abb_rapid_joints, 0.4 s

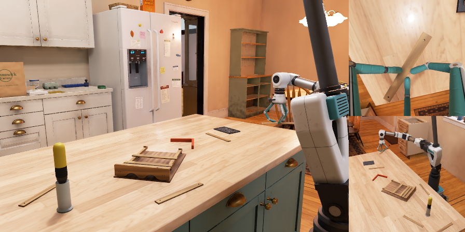R joints 87 84 -60 66 -97 100 -154, 513 -670 45, 0 0 -100, 70 -71 0, 21, tips 0 -19 167, 13 9 166, -13 9 166. Torso joints 162. Base. Camera -176 916 446, 69 -69 -20, -71 -70 -1
MoveAbsJ [87.5,84.0,-60.0,65.9,-97.0,100.3,-153.7], vmax, fine, tool0;
g_MoveTo 21.1;
Set_thumb [0.0,-19.1,166.6];
Set_index [13.1,9.0,165.8];
Set_middle [-13.0,8.9,166.0];
Set_torso [161.7];
Set_base [0.0,0.0,0.0];

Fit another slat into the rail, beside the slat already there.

MoveAbsJ [89.4,83.3,-58.7,65.3,-98.6,103.3,-154.0], vmax, fine, tool0;
g_MoveTo 6.5;
Set_thumb [0.0,-15.8,165.0];
Set_index [11.8,6.8,164.9];
Set_middle [-12.1,7.2,165.4];
Set_base [0.0,0.1,0.0];
